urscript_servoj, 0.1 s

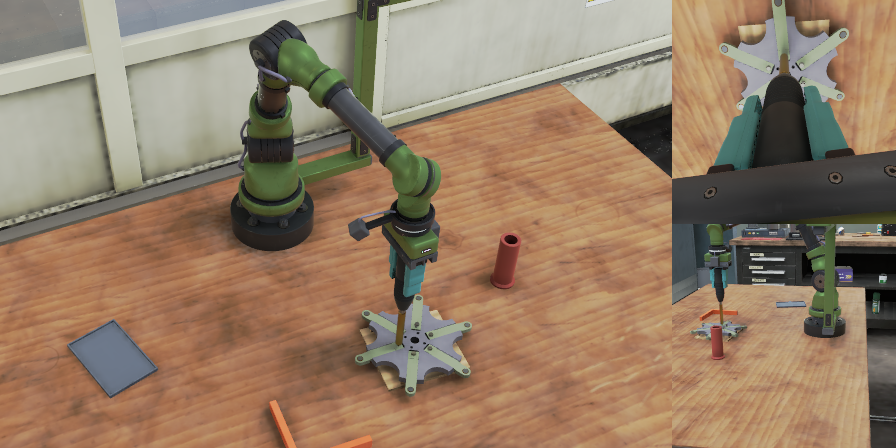R joints 22 22 39 94 -38 83 -94, 415 59 197, 0 0 -100, -100 0 0, 36. Camera 1294 -541 1290, -65 35 -68, 45 89 3
servoj([0.3922, 0.3772, 0.6843, 1.6327, -0.6673, 1.4491, -1.6411])
rq_move(158)

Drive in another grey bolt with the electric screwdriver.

servoj([0.3943, 0.3765, 0.6843, 1.6418, -0.6630, 1.4362, -1.6363])
rq_move(187)
